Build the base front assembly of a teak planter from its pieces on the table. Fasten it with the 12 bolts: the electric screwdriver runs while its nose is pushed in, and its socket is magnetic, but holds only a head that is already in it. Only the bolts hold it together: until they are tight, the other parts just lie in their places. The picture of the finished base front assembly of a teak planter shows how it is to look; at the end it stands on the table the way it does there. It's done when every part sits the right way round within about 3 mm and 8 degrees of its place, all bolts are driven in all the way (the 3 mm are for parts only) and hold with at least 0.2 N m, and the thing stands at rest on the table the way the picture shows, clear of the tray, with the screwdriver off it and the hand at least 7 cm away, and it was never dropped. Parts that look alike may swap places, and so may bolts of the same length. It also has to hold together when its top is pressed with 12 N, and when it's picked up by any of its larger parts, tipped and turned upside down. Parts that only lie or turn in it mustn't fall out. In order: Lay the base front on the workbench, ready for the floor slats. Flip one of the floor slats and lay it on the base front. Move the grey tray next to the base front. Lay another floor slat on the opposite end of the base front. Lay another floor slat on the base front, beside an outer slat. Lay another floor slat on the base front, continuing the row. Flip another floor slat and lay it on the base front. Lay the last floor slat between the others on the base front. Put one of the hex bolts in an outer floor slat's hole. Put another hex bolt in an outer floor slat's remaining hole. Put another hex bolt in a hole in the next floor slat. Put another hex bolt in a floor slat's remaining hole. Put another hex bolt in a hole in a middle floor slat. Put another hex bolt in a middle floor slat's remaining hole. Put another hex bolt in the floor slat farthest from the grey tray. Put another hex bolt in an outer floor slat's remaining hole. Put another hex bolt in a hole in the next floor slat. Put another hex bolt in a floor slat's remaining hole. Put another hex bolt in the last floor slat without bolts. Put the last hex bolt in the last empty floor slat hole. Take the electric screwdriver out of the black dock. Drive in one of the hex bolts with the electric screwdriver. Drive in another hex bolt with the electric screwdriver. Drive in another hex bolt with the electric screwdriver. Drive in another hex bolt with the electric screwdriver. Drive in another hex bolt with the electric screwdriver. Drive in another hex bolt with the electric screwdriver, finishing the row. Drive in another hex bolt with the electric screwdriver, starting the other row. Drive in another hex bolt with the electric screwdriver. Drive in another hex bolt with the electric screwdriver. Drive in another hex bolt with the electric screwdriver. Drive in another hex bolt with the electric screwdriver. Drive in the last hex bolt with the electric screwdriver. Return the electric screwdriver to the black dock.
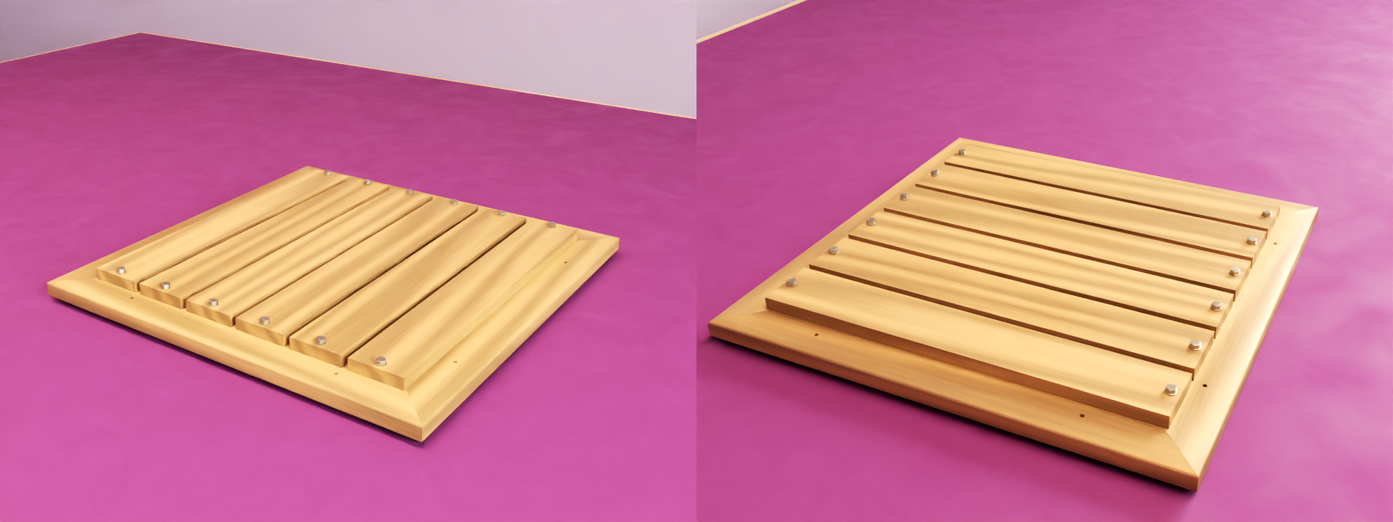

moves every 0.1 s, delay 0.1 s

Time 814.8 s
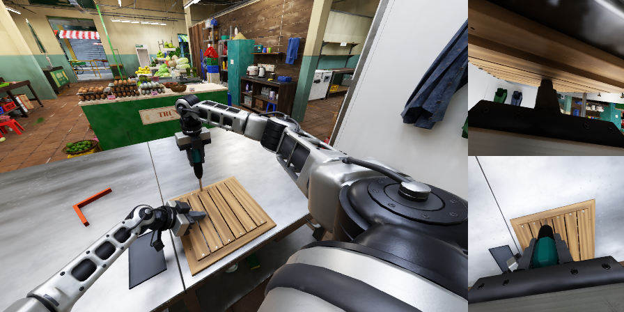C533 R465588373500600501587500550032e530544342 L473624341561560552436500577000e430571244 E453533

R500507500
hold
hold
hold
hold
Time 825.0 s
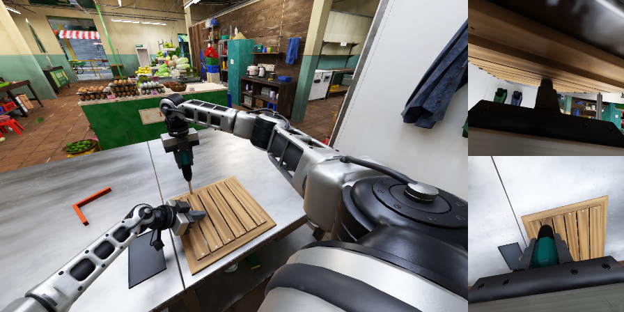C533 R456587367500600501587500550032e523542341 L473623341561560552436500577000e429571244 E453533

hold
hold
R500507500
hold
hold
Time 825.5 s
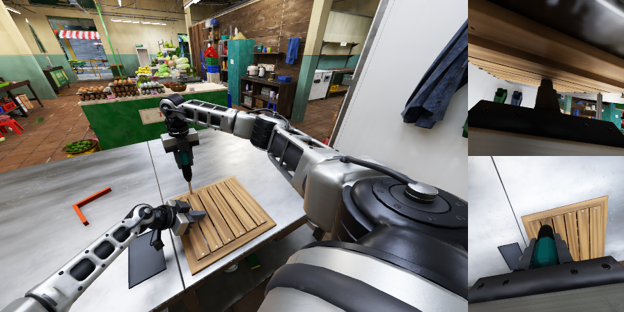C533 R456587367500600501587500550032e523542341 L473623341561560552436500577000e429571244 E453533

R500507500
hold
hold
R500507500
hold
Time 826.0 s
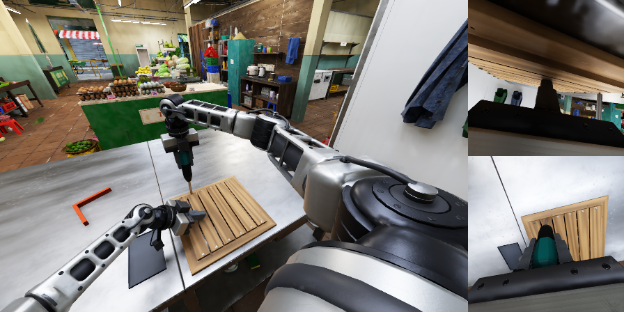C533 R456587367500600501587500550032e523542341 L473623341561560552436500577000e429571244 E453533

hold
R500507500
hold
R500507500
R500508500
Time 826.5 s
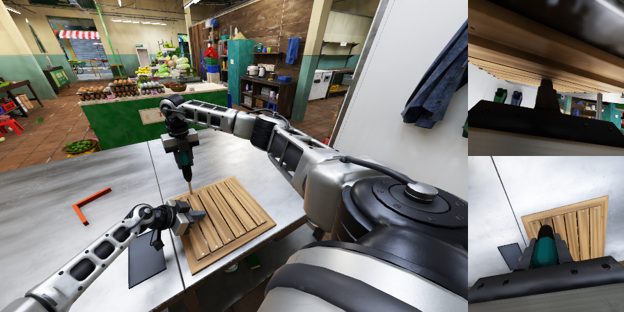C533 R456587367500600501587500550032e523542341 L473623341561560552436500577000e429571244 E453533

hold
hold
R500507500
hold
hold
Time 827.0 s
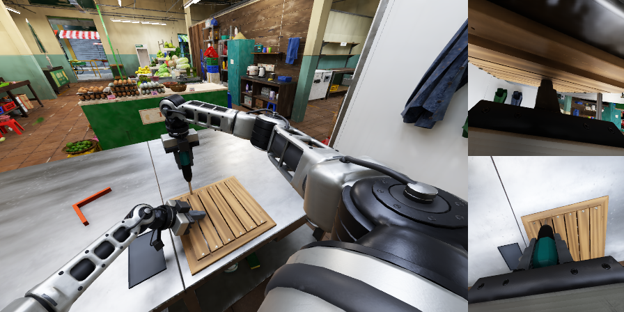C533 R456588367500600501587500550032e523542341 L473623341561560552436500577000e429571244 E453533

hold
R500507500
hold
hold
R500507500
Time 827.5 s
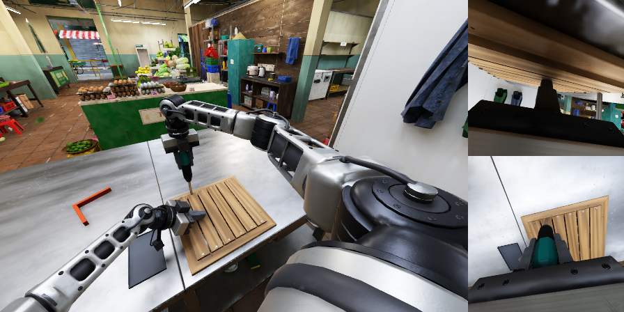C533 R456588367500600501587500550032e523542341 L473623341561560552436500577000e429571244 E453533

hold
hold
R500507500
hold
hold
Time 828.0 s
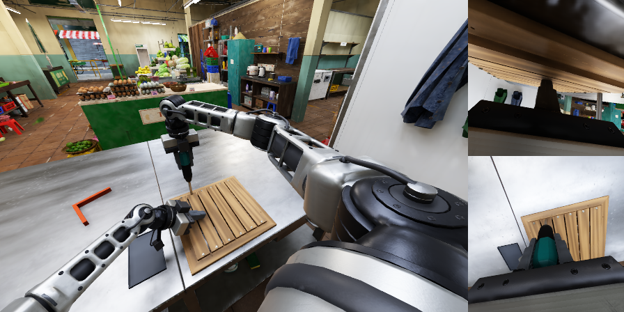C533 R456588367500600501587500550032e523542341 L473623341561560552436500577000e429571244 E453533

hold
hold
hold
R500507500
hold
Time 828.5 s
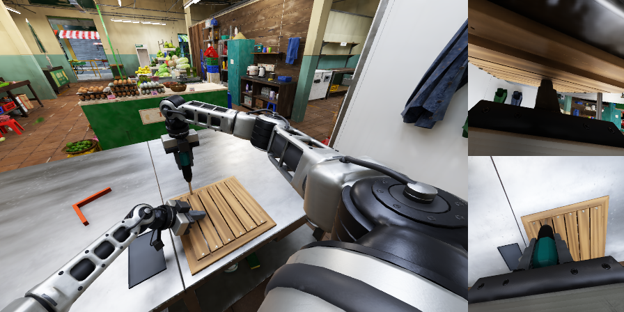C533 R456588367500600501587500550032e523542341 L473623341561560552436500577000e429571244 E453533

hold
hold
hold
hold
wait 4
Re502498500
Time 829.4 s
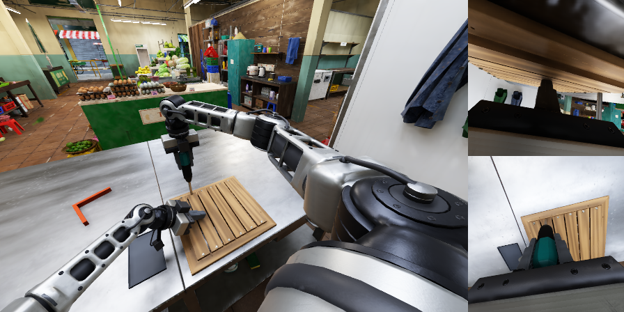C533 R456588367500600501587500550032e523542341 L473623341561560552436500577000e429571244 E453533

hold
hold
hold
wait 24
R500506500
R500504500
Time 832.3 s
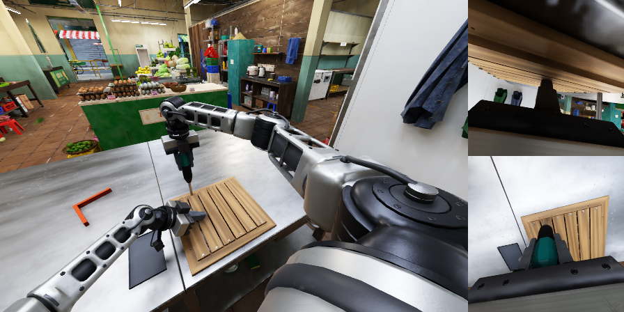C533 R456589367500600501587500550032e523542342 L473624341561560552436500577000e430571244 E453533

R500499500
R500492500
R500488499
R500483499
R496486498
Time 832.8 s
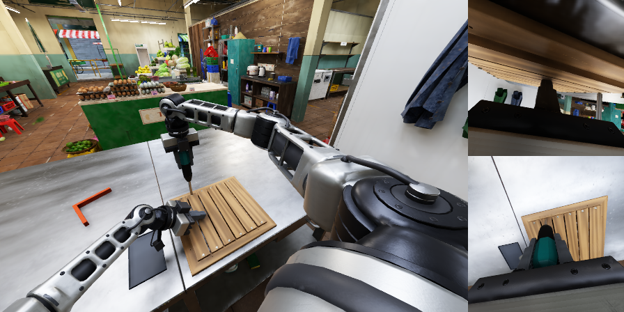C533 R456586366500600501587500550032e524541341 L474624341562560552436500577000e430571244 E453533

R492492496
R486497492
R482499489
R482502490
R486504493
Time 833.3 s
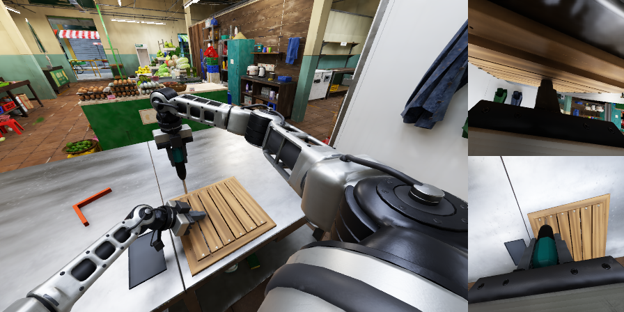C533 R450583363500600500587500550032e517539340 L473624341561560552436500577000e430571244 E453533

R492504496
R496503498
hold
hold
hold
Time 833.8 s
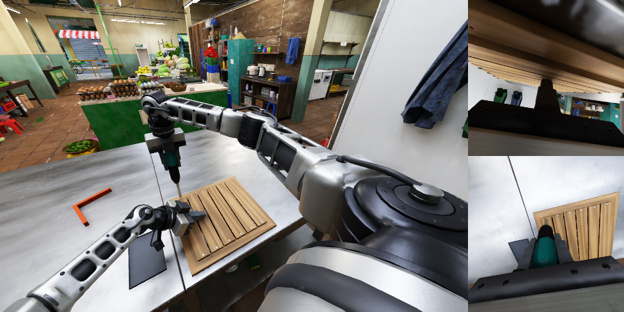C533 R447584361500600500587500550032e515540339 L473624341561560552436500577000e430571244 E453533

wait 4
R500502500
R500505500
R501507500
R500506500
R500507500
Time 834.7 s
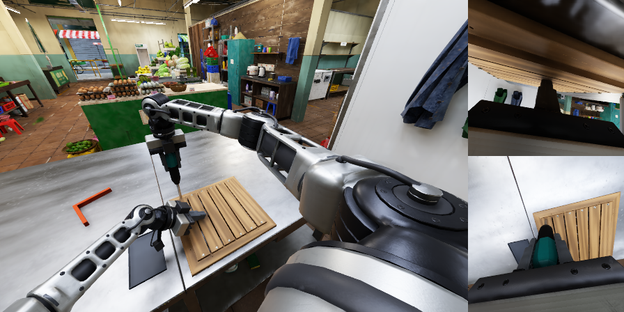C533 R447586361499600501587500550032e515541340 L473624341561560552436500577000e430571244 E453533

R500507500
hold
R501506500
R501507500
R501509499
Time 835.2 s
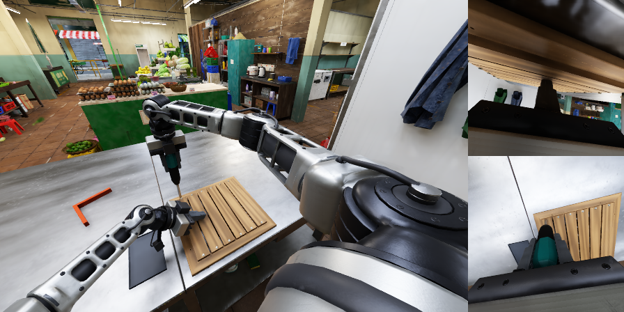C533 R447587361499600502587500550032e515541340 L473624341561560552436500577000e430571244 E453533

R500507499
hold
hold
R500506500
R500507500
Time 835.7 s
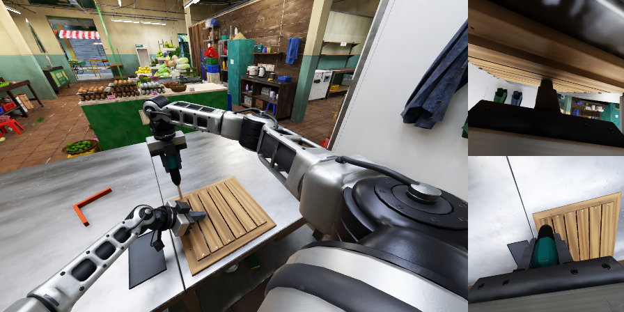C533 R447587361500600501587500550032e515541340 L473624341561560552436500577000e430571244 E453533

hold
R500507500
R500508500
hold
hold
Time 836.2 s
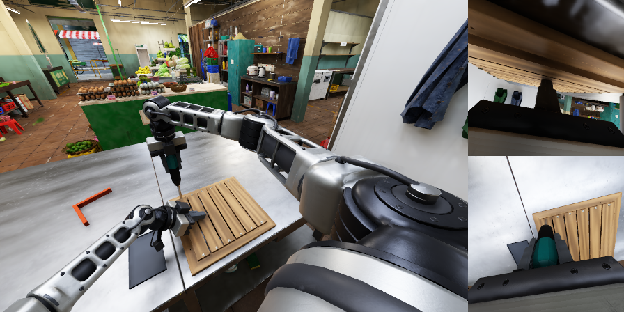C533 R447588361500600501587500550032e515541340 L473624341561560552436500577000e430571244 E453533

hold
R500508500
hold
hold
hold
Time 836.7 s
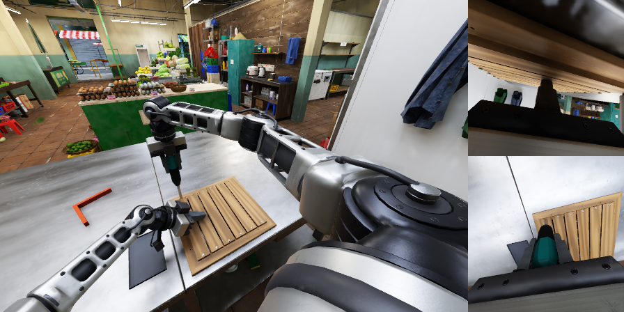C533 R447588361500600501587500550032e515541340 L473624341561560552436500577000e430571244 E453533

R500508500
hold
hold
R500508500
hold
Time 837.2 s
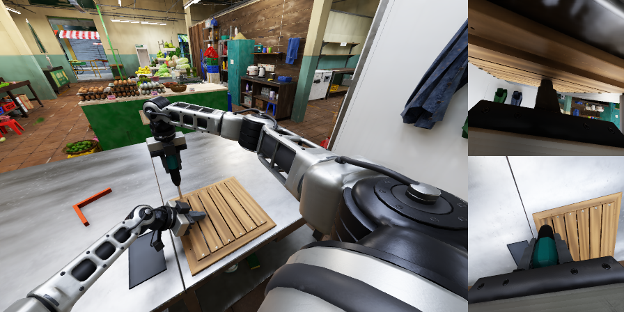C533 R447588361500600501587500550032e515541340 L473624341561560552436500577000e430571244 E453533

hold
R500508500
hold
R500508500
hold
